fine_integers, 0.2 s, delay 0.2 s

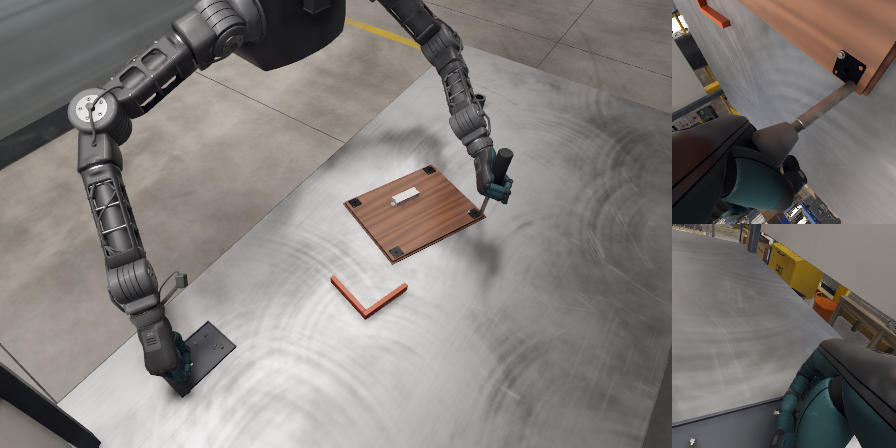R 436 -721 23, 16 21 -96, 79 -61 0, 0, tips 18 38 106, 19 51 107, 6 45 63, -10 43 56. L 704 87 120, 93 27 -27, -17 93 33, 0, tips 36 -63 103, 20 -35 73, 5 -34 72, -9 -30 68. Base. Camera 936 -801 962, -45 47 -76, 72 69 0
43640,-72145,2279,-26937,-13240,-3601,0,1784,3845,10557,1922,5125,10742,633,4473,6253,-996,4280,5575,70440,8665,11996,644,18645,4424,0,3636,-6269,10310,1954,-3466,7303,536,-3418,7186,-892,-2978,6802,0,0,0

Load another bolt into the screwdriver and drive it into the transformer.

44635,-67138,4900,-25472,-13956,-5153,0,1812,4317,10324,1995,4671,10472,632,4475,6244,-993,4251,5624,70393,8551,12018,703,18583,4544,0,3442,-7406,9613,2062,-4166,5200,567,-4320,5288,-917,-4196,4625,-3,-1,1
